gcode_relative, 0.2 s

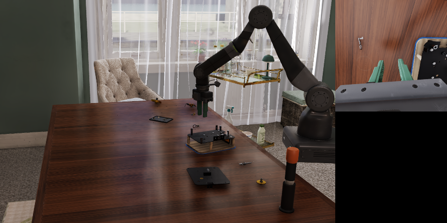R 563 -167 869, -3 -1 -100, -59 81 1, 33. Base. Camera 621 1679 1403, 6 -96 -27, -100 -7 1

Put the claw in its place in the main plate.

G91 G1 X13.9 Y-37.3 Z-20.1 A0.0 B0.1 C2.7 S33.0
